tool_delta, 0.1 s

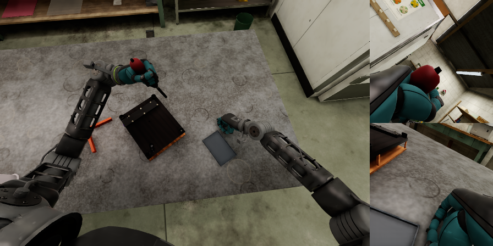R 183 744 258, -22 97 -9, -48 -3 87, 0, tips 18 40 105, 20 53 107, 7 44 65, -10 43 58. L -93 369 258, 57 -16 -81, -76 28 -59, 0, tips 35 -64 103, 20 -38 68, 6 -37 68, -9 -34 62. Base. Camera 739, 0 93 36, 100 0 0

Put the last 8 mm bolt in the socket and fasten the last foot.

R502501497500500500500t500504499i500496498m500500499r500500499 L501500500500499500500t499498499i501492489m500493490r500491494 B500500500
